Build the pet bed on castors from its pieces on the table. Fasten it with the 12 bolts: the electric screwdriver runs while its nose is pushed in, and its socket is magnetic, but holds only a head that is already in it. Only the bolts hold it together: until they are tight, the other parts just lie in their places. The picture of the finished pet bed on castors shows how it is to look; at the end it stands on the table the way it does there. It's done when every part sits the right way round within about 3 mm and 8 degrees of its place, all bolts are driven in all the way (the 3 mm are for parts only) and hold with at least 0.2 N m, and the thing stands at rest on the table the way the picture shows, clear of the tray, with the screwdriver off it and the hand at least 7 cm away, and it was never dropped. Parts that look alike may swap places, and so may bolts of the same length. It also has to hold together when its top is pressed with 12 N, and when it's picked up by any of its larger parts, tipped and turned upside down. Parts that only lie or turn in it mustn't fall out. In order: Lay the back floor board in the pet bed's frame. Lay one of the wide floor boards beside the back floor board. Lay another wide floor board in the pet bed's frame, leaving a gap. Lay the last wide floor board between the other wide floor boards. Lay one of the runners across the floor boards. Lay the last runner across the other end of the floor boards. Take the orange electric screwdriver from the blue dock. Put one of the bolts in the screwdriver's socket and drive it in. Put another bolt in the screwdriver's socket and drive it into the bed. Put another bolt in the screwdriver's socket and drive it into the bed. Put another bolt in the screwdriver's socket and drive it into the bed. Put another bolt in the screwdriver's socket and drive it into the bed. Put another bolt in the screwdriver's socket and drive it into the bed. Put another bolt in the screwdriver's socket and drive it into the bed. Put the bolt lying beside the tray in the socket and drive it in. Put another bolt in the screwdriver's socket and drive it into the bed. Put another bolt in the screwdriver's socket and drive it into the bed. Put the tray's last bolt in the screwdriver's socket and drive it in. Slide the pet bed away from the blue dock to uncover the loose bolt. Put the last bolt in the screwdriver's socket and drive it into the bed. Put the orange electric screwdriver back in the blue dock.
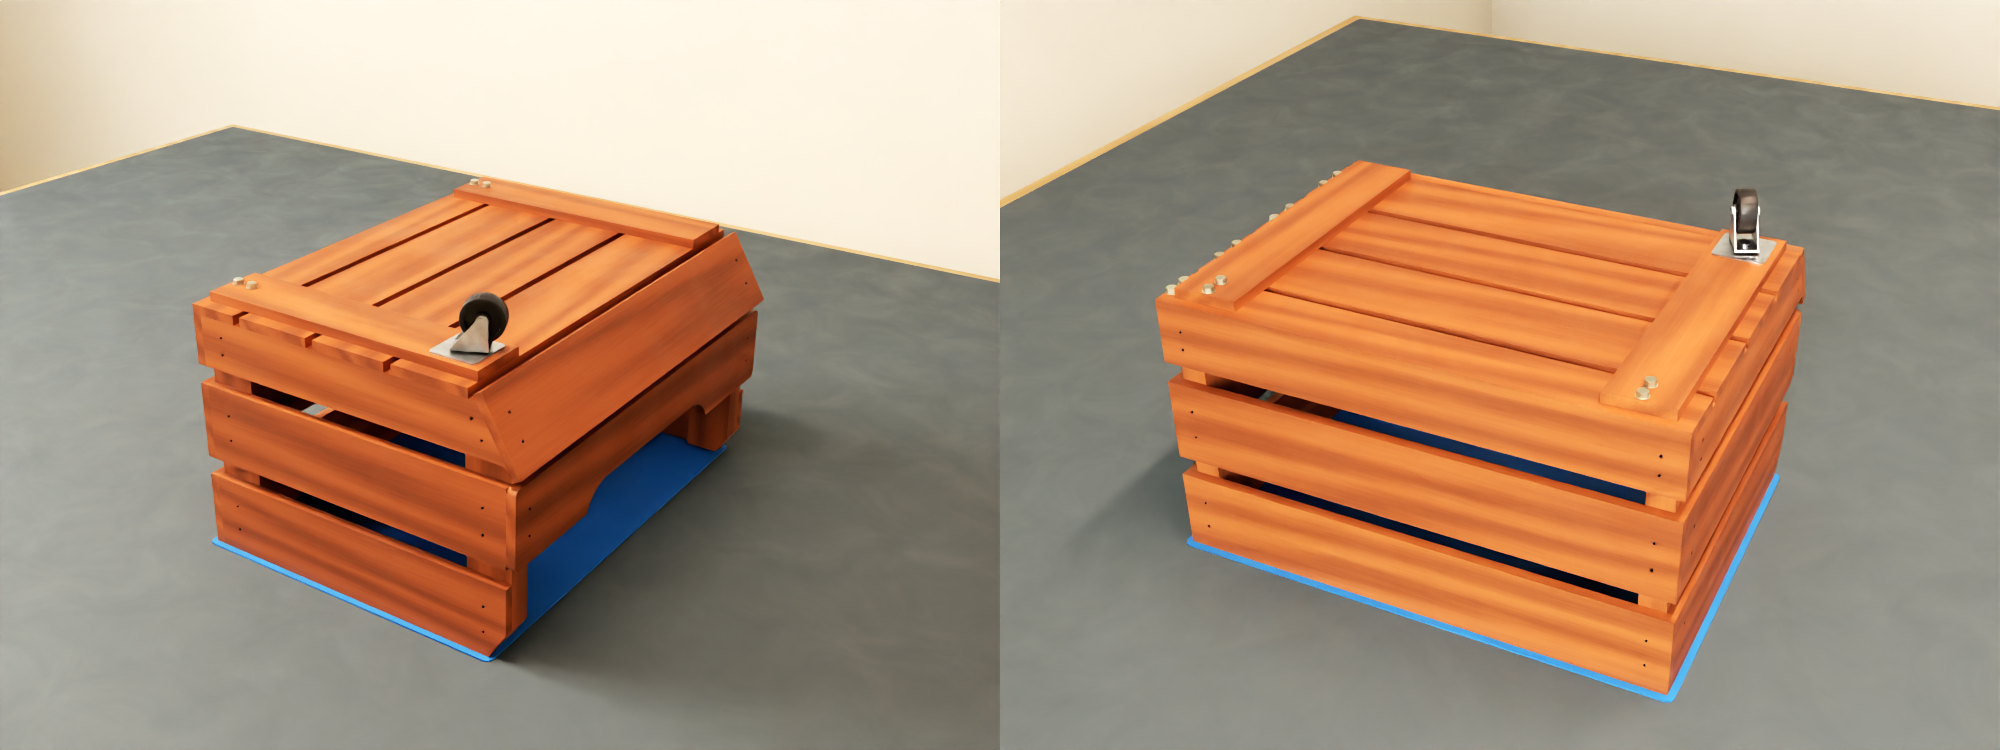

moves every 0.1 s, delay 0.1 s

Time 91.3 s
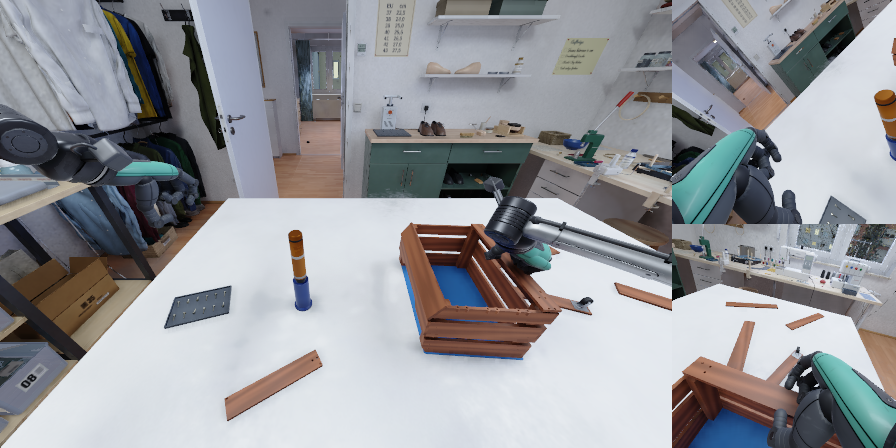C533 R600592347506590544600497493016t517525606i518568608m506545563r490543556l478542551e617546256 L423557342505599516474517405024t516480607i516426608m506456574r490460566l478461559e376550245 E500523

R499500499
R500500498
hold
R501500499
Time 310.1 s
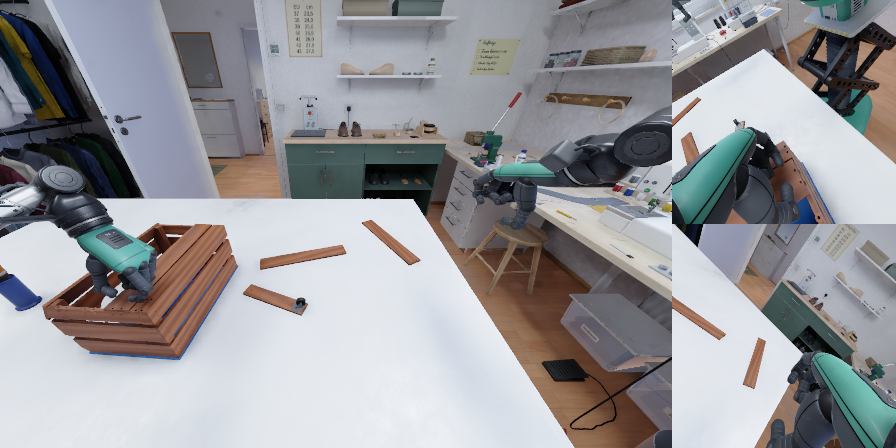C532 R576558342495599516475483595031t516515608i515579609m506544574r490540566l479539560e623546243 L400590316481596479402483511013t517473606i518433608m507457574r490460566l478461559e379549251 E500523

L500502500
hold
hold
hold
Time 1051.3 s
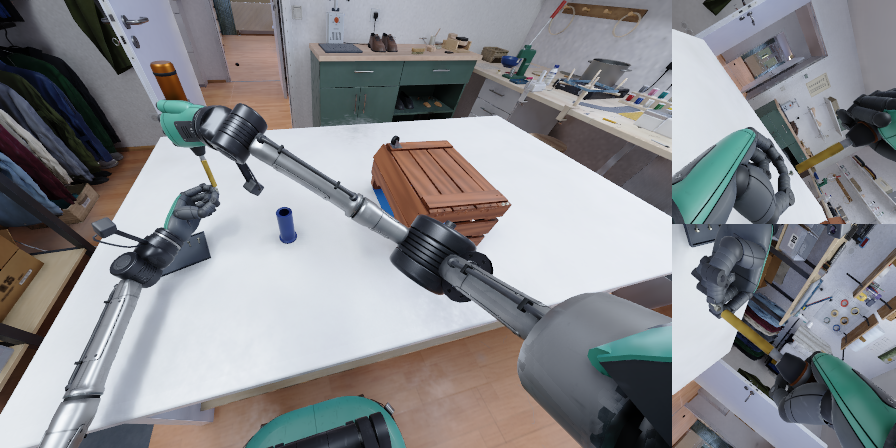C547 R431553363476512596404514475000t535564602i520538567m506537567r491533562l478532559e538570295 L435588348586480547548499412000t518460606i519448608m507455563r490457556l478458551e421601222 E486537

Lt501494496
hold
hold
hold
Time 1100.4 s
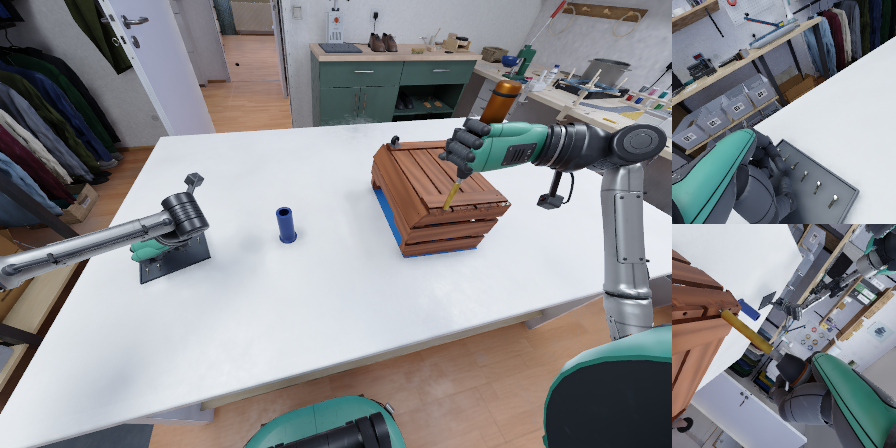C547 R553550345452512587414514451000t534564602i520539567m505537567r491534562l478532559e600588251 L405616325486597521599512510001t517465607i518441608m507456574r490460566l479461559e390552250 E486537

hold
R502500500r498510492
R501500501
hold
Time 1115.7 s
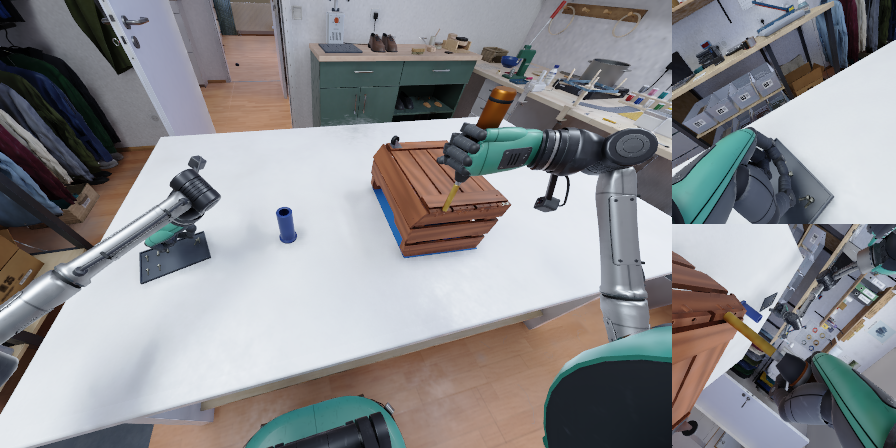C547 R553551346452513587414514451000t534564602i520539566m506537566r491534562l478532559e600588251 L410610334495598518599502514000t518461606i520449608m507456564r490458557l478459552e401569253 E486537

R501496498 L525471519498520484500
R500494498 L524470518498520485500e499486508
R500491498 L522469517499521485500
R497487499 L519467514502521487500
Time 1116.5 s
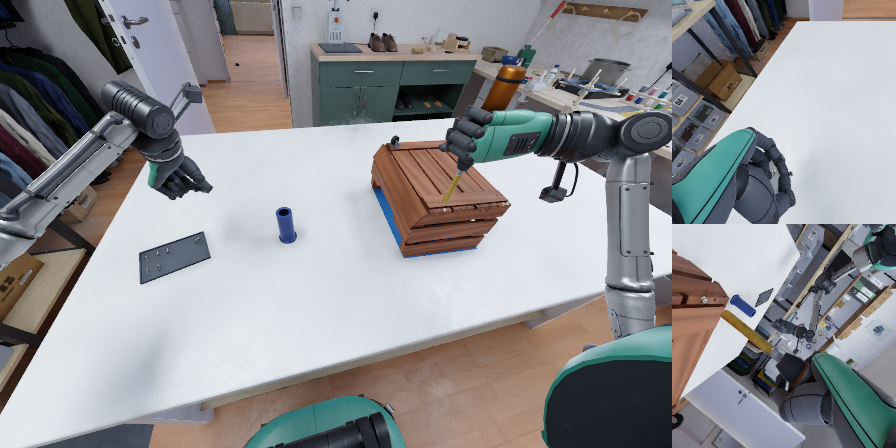C547 R549543346453511587414514452000t534564602i520539566m506537567r490534562l478532559e601585256 L429584346540591508583467455000t518461606i520449608m507456564r490458557l478459552e399560257 E486537

R460473505500502499500 L513466508508522490500
R458473505500503500500 L511468507509522491500e495493499
R457473504500503500500 L509469505511521491500
R457473504499502500500r499510492 L507471503513520491500
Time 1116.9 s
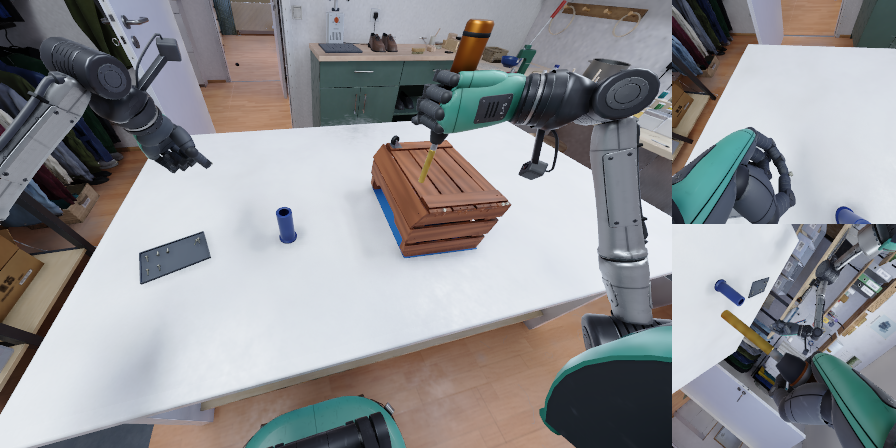C547 R532532348456512589412514455000t534564602i520539567m506537567r490534562l478532559e602577267 L435569349554584503559465428000t518461606i520449608m507456564r490458557l478459552e398557257 E486537

R457474504500502500500 L506472502514519492500
R456481505500503500500 L505473501515519492500
R454488505500503500500 L505474500515519492500t501496499
R452495506500502501500 L504478499516517491500
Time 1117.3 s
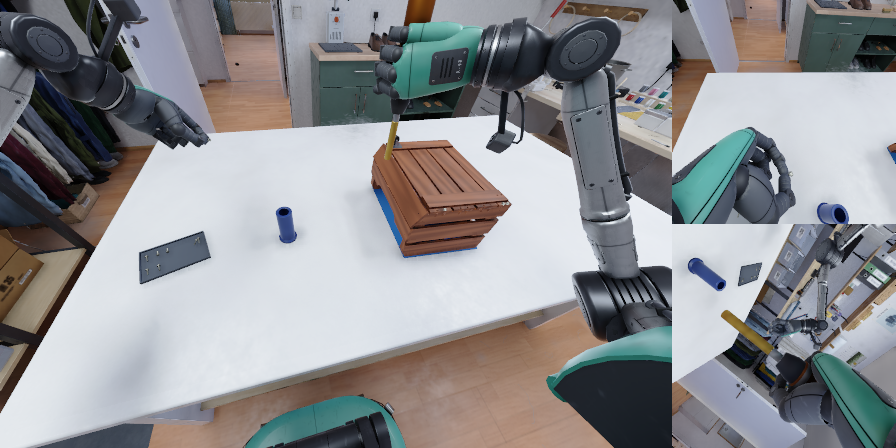C547 R514524351460513591410515459000t534564602i520539566m506537567r490534562l478532559e598568280 L438557350564577503532476408000t518461606i520449608m507456564r490458557l478459552e396558255 E486537

R451499506500502501500 L504481499517516490500
R450502506500503500500l500510488 L503484499518514490500
R450501506500503500500 L503487498519513490500
R451501506500503500500i501507490r499510492e459501519 L503491498518512488500
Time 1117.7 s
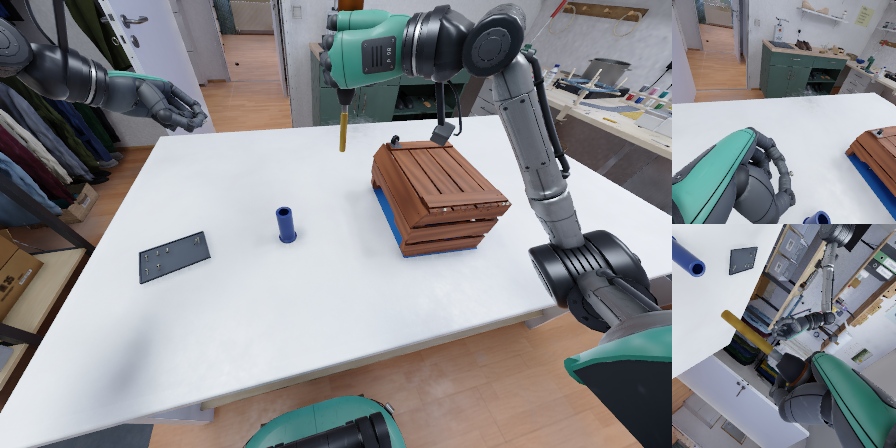C547 R494523354464512593408515462000t534564602i520539566m506537567r490534562l478532559e584567291 L440549350574567505509498400000t518461606i520449608m507456564r490458557l478459552e397564252 E486537

R451501505500502500500l500509488 L503496498518510486500
R451503505500502500500 L502502498517507484500
R452506506500503500500 L502509498516504481500
R454512505499503500500 L500516499513501479500
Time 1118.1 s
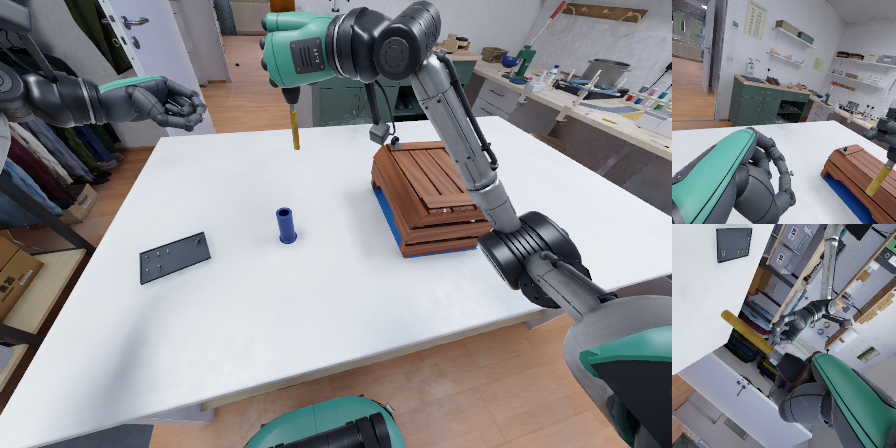C547 R474525357468512594407515466000t534564602i520539566m506537566r491534562l478532559e567567297 L441548350587548510498523403000t519461607i520449608m507456564r490458557l478459552e401575248 E486537

R456518504499502500500 L498524500509498478500
R457523504500502500500 L497532500505495478500
R458527504500503500500 L496538500502493478500
R459529504 L495542499499491479500
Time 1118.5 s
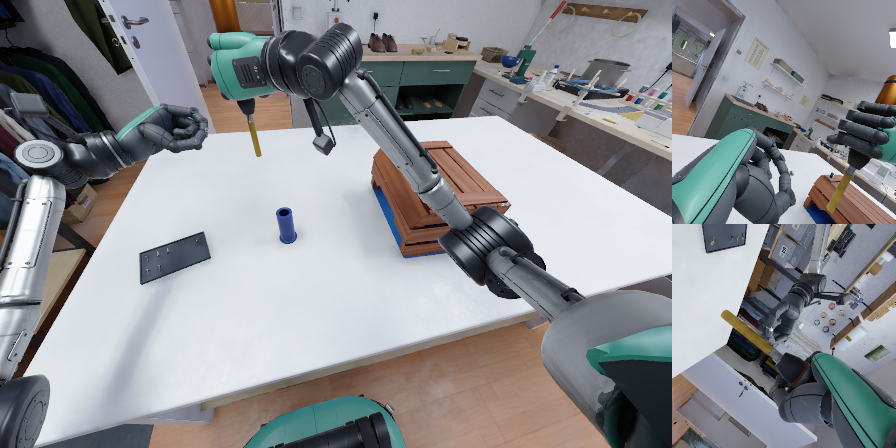C547 R456533360471512595406515470000t534564602i520539566m506537566r491534562l478532559e553569297 L441557350597518518511533406000t519461607i520449608m507456564r490458557l478459552e412589241 E486537

R459529504500502500500m499510492e479498501 L494545498496490480500
R460528504500502500500e481492503 L494548496493489482500
R462528504500502500500 L494550495490489484500
R469524502 L494548494490490485500e517514476
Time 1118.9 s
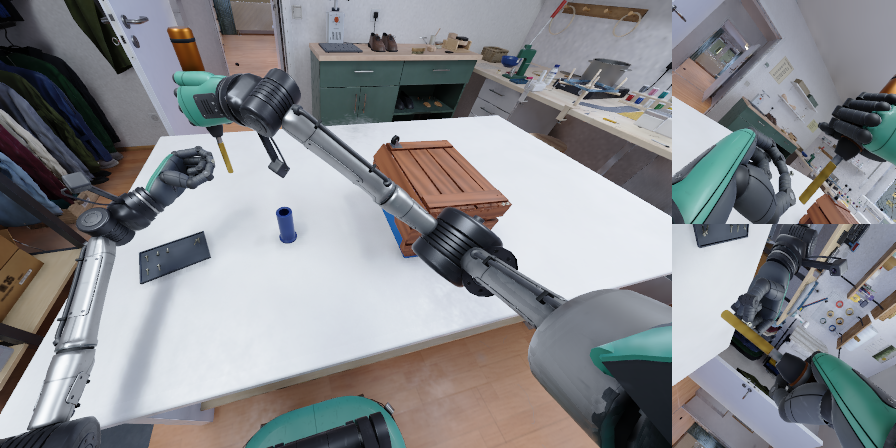C547 R439545362475512596405515473000t534564602i520539566m505537566r490534562l478532559e543568297 L438576350594493533533520408000t519461607i520449608m507456564r490458557l478459552e423599231 E486537

R477520500499501500500 L494545494491490486500e510510478
R488511500m500510493 L496531496493492490500
R495506499r500510493 L498514498495495493500
L499499499497498496500
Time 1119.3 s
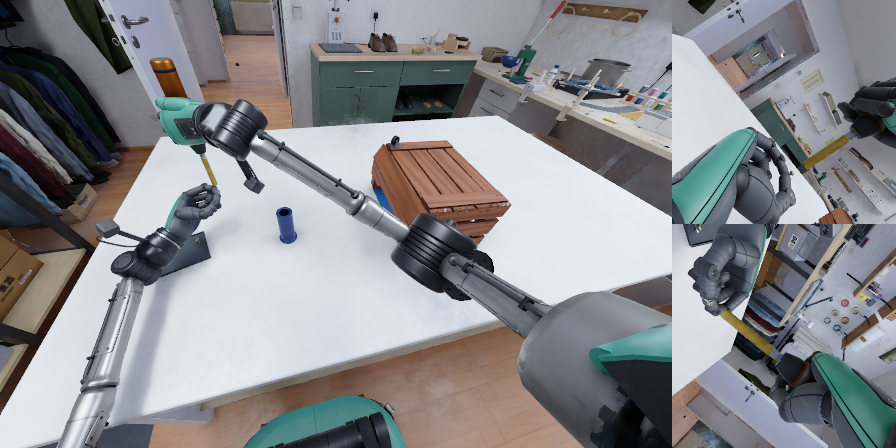C547 R431552363477512596404515475000t534564602i520539566m505537566r491534562l478532559e538570295 L435591349587482546547502412000t519461607i520449608m507456564r490458557l478459552e427603224 E486537

L500493499
R500499500r499510493 L500492500
L501495500
hold
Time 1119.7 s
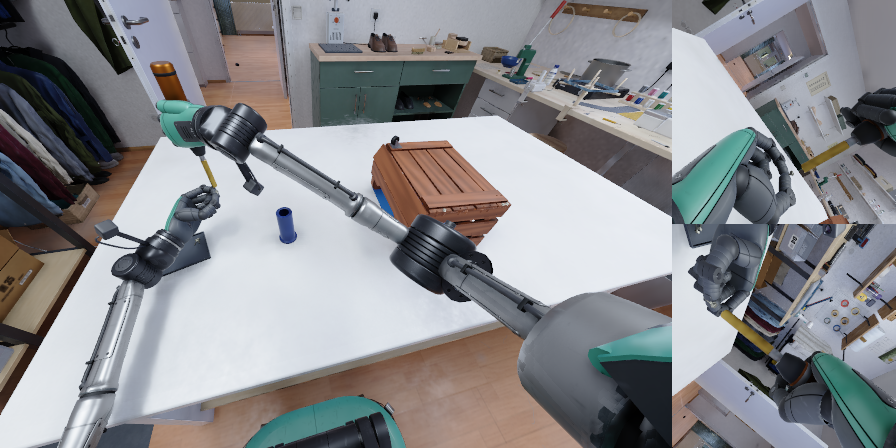C547 R431553363476512596404515475000t534564602i520539566m505537566r491534562l478532559e538570295 L435589349586481547548499412000t519461607i520449608m507456564r490458557l478459552e426602223 E486537

hold
Ri500508491
hold
Rr498510493
hold
hold
hold
hold
Ri501508491
hold
hold
hold
hold
Rr499510492
hold
hold
Rl499509489
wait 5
Lt500496498
hold
Rl500509488
hold
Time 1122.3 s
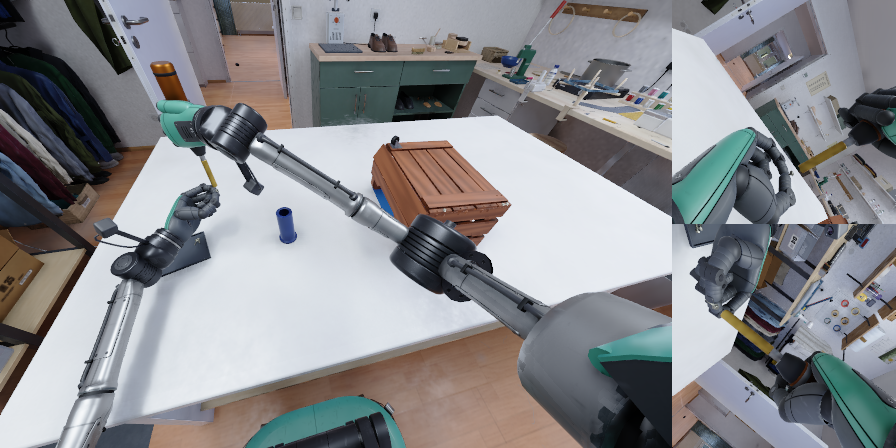C547 R431553363476512596404515475000t534564602i520539566m505537566r491534562l478532559e538570295 L435589349586481547547499412000t519461607i520449608m507456564r490458557l478459552e426602223 E486537

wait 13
Li500503498
hold
hold
Rr500510493
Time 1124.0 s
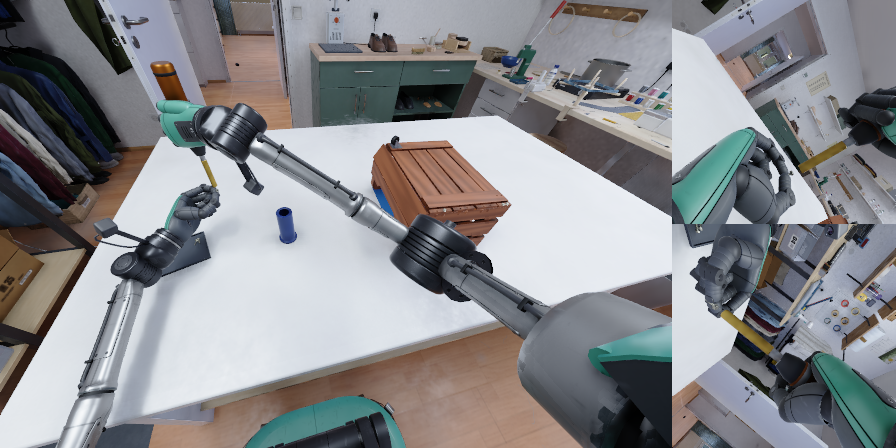C547 R431553363476512596404515475000t534564602i520539566m505537566r491534562l478532559e538570295 L435589349586481547547499412000t518461607i519449608m507456564r490458557l478459552e426602223 E486537

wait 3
Rr499510493
hold
hold
Rm500510493
Rr498510492
hold
Ri501507490
L500498499500500499500t501495497i501504497m500499500r500499499l500500499
L500496499499500498500i501505497m500499499
L501495499499500496500t501494497
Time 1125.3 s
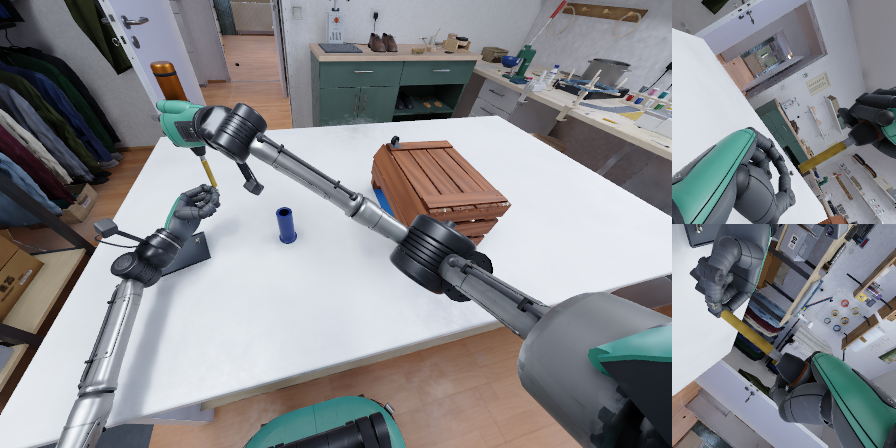C547 R431553363476512596404515475000t534564602i520539566m506537566r490534562l478532559e538570295 L435589349586480547547499412000t518461606i520449608m507456564r490458557l478459552e425602223 E486537

L501496499500500496500
L501497499501500497500m500500499l500499499
L501497500501500498500r500499499
hold
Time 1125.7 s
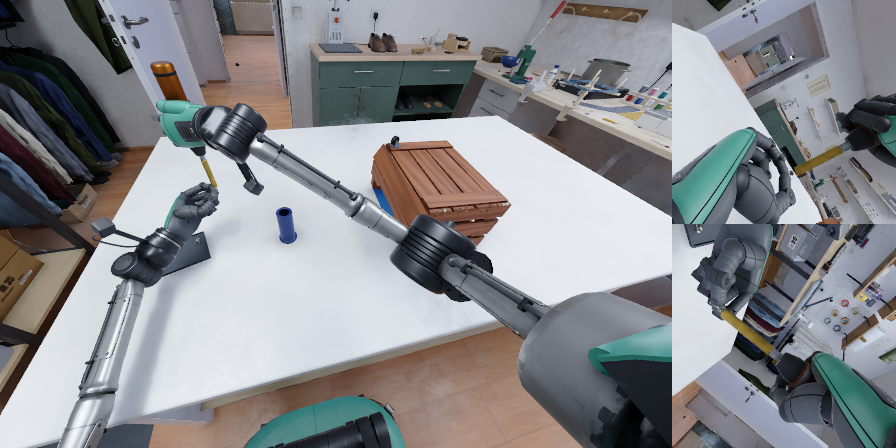C547 R431553363476512596404515475000t534564602i520539566m506537566r490534562l478532559e538570295 L435587348585476547547497412000t519461606i520449608m507455563r490457557l478458551e426603223 E486537

Rm499510493 L501499500500500499500
hold
Rr499510493l500509488
L500499499
Ri500508491
hold
Rm500510493
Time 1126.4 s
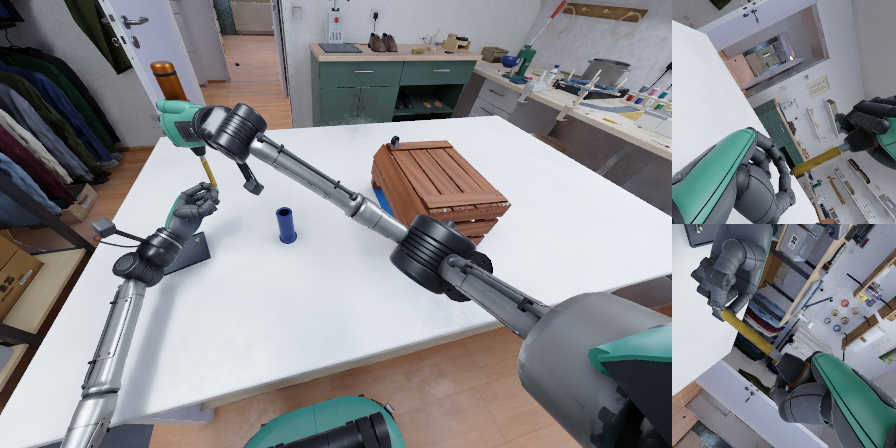C547 R431553363476512596404515475000t534564602i520539566m505538566r491534562l478532559e538570295 L435587348585475547547496412000t519461606i520449608m507455563r490456556l478458551e427603223 E486537

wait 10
Rr499510492
hold
Ri501507491
hold
hold
hold
hold
hold
hold
hold
hold
hold
L500498500
hold
hold
hold
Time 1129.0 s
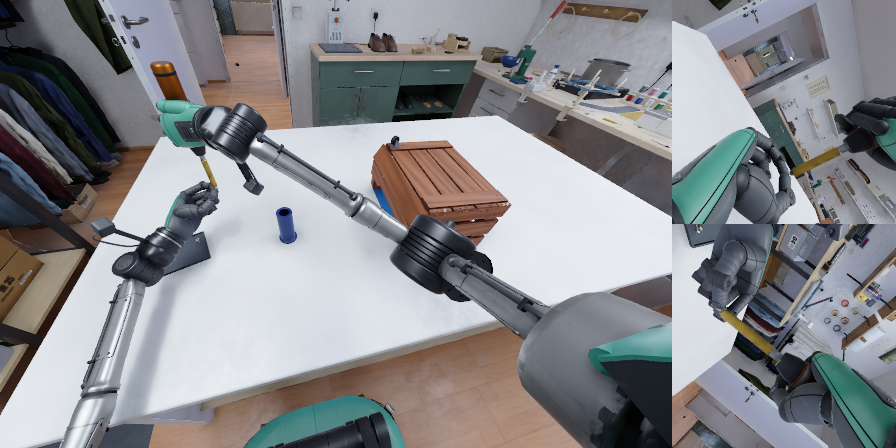C547 R431553363476512596404515475000t534564602i520539566m505538566r491534562l478532559e538570295 L435586349585475547547496412000t519461606i520449608m507455563r490456556l478458551e426603223 E486537

hold
hold
hold
Rr499510493
hold
hold
hold
L500499499
L500498499
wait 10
Ri500508491
Rr499510492 L501498499
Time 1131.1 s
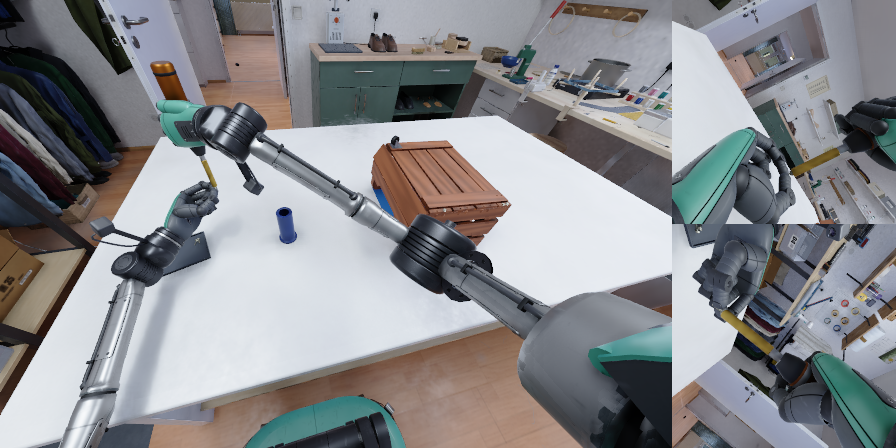C547 R431553363476512596404515475000t534564602i520539566m505538566r491534562l478532559e538570295 L435586348585475547547496412000t519461606i520449608m507455563r490456556l478458551e426603223 E486537

hold
hold
L500499500
hold
hold
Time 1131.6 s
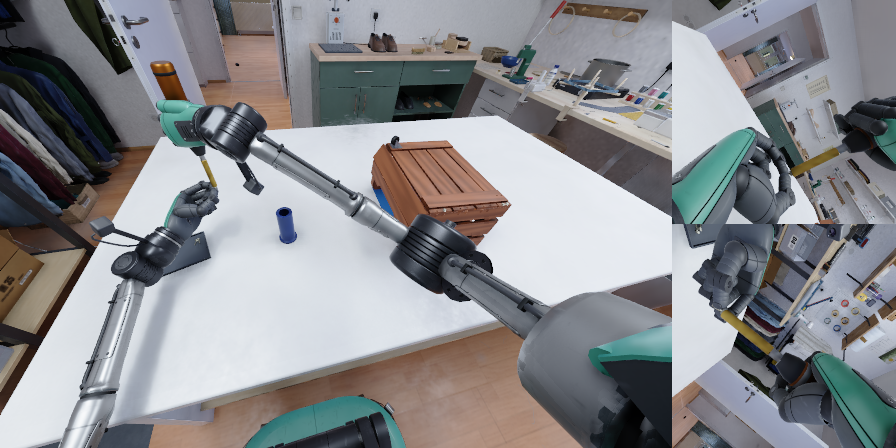C547 R431553363476512596404515475000t534564602i520539566m505538566r491534562l478532559e538570295 L435586348585475547547496412000t518461607i520449608m507455563r490456556l478458551e426603223 E486537

hold
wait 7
Ri501507490 L500498499
hold
hold
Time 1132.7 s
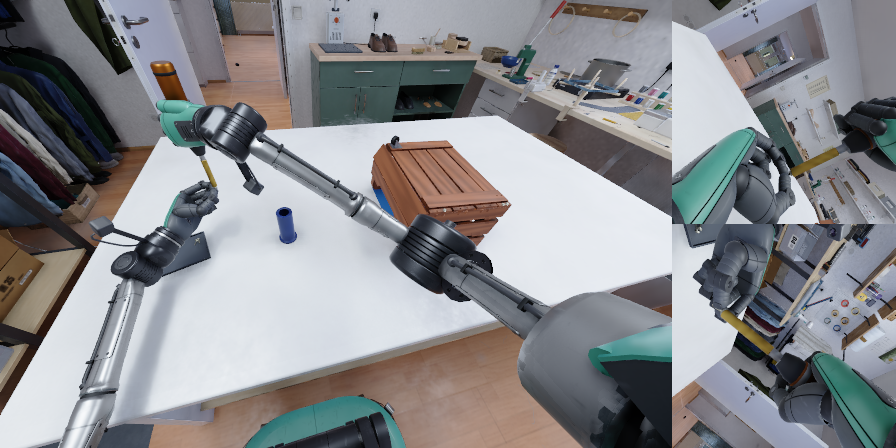C547 R431553363476512596404514475000t534564602i520539566m505537566r491534562l478532559e538570295 L435586348585475547547496412000t518461607i520449608m507455563r490456556l478458551e426603223 E486537

Rm500510492
Rr498510493
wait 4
Rm500510493l499509488
hold
Rr499510493
Rl500509488
L501498500
hold
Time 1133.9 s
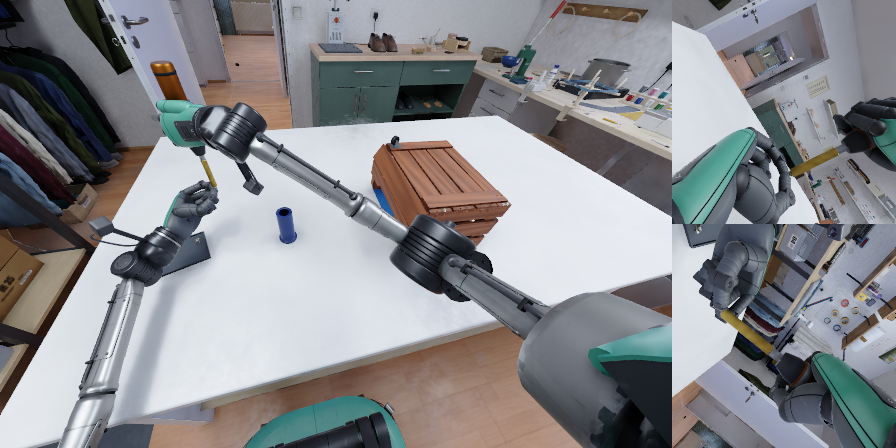C547 R431553363476512596404514475000t534564602i520539566m506537566r490534562l478532559e538570295 L435586348585475547547496412000t518461607i520449608m507455563r490456556l478458551e426603223 E486537

L500497499
Ri501508491 L500498499
hold
Rr499510492
Ri500508491
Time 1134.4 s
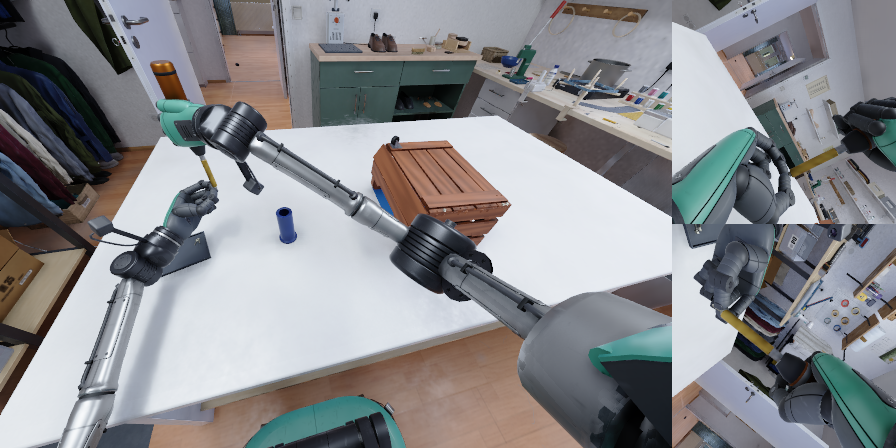C547 R431553363476513596404515475000t534564602i520539566m506537566r490534562l478532559e538570295 L435585348585475547547496412000t518461607i520449608m507455563r490456556l478458551e426603223 E486537

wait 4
Rm499510493 Lt501491494i501508495m500500501r500501501l501501501
L500497499500500501500t502485490i502514490
L501496499t503482487i503517487
L501494498499500501500
L500494498499500501500t503482487m500500499r500499499
L500494499
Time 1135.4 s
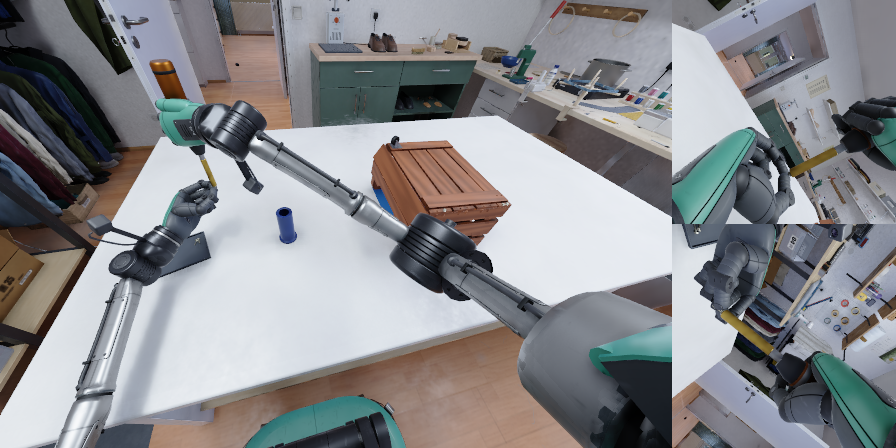C547 R431552363476513596404514474000t534564602i520539566m505537566r490534562l478532559e538569295 L435584348585476547547496412000t518460606i519448608m507455564r490458557l478459551e424602222 E486537

Rm500510493 L500494499500500501500l500499499
Ri501508491r500510493
Rl501508489 L501496500
hold
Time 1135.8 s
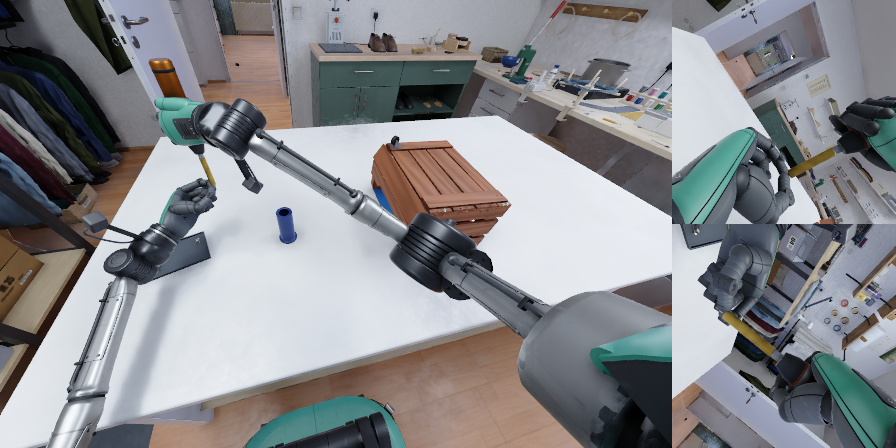C547 R431552363476514596404514474000t534564602i520539566m505537566r491534562l478532559e538569295 L435583348585477547547496412000t518460606i519448608m507455563r490457556l478458551e424602222 E486537

hold
Rr499510493
hold
Li504517488
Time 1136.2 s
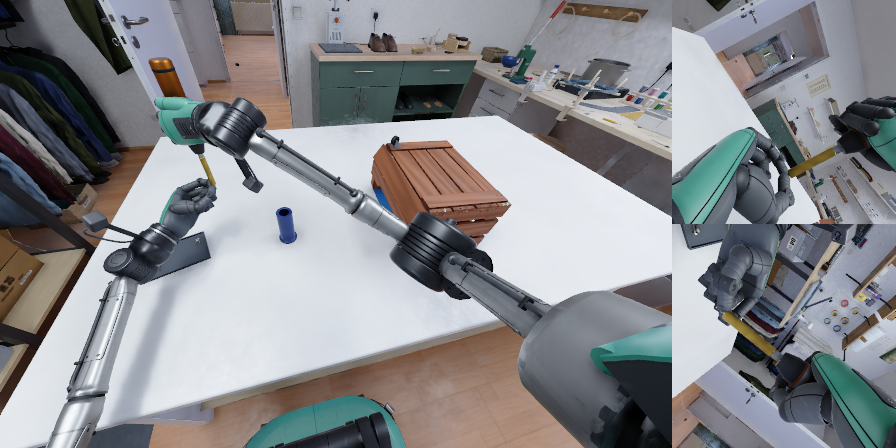C547 R431552363476514596405514474000t534564602i520539566m505537566r491534562l478532559e538569295 L435583348585477547547496412000t518460606i519449608m507455563r490457556l478458551e424602222 E486537

hold
hold
Rl500508489
Rr498510492
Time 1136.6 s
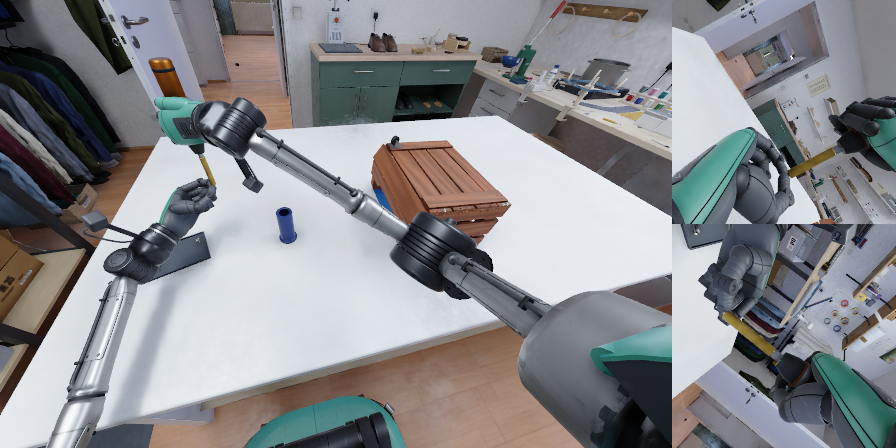C547 R431552363476514596405515474000t534564602i520539566m505538566r491534562l478532559e538569295 L435583348585477547547496412000t517460607i519449608m507455563r490457556l478458551e424602222 E486537

hold
hold
hold
L501501500
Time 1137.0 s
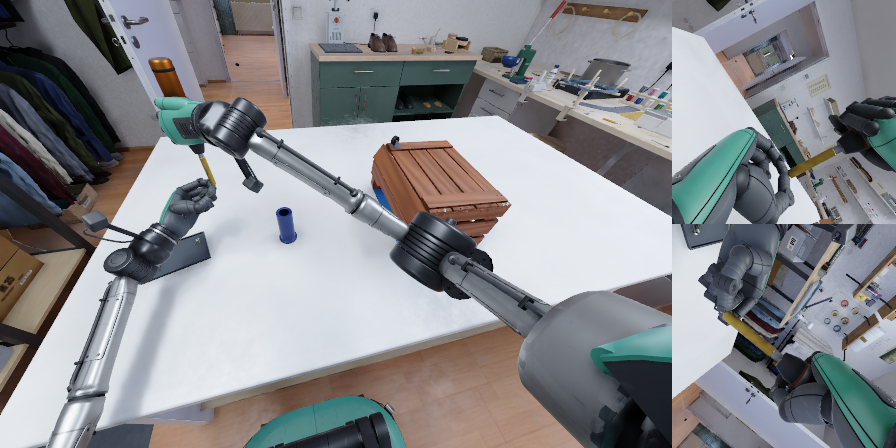C547 R431552363476514596405515474000t534564602i520539566m505538566r490534562l478532559e538569295 L435583348585477547547496412000t517460607i519449608m507455563r490457556l478458551e424602222 E486537

L501504500501500499500t503486492i503512492
L500505500t501496498i501504498
L500504501500499499500t500501500i500499500
Rm500510493 L500503501500499499500t500502500
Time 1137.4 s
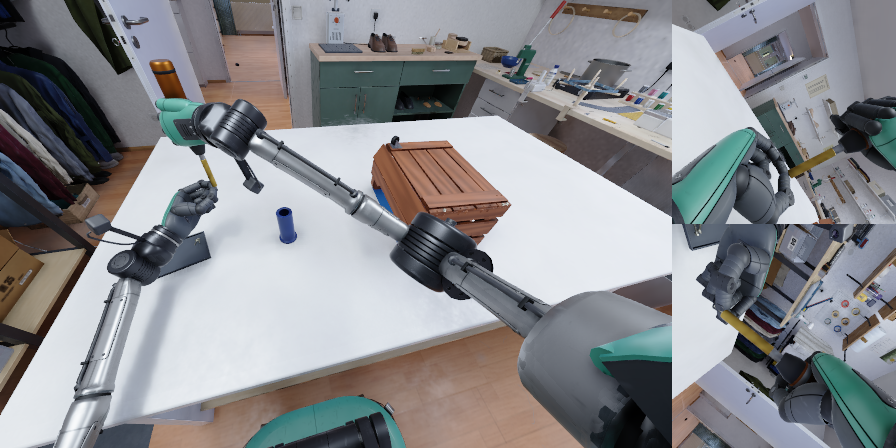C547 R431553363476513596405515474000t534564602i520539566m505538566r490534562l478532559e538569295 L435585348585476547547497412000t517461607i519449608m507455563r490457556l478458551e426603222 E486537

Rr499510493 L500503501t500503500i500498500
L500503500499500501500t500503500i499497500
L500504499499500503500t500504500i499493500m500501503r500502502l500501502
L500505499499500503500t500502500m500501506r500501503l500501503
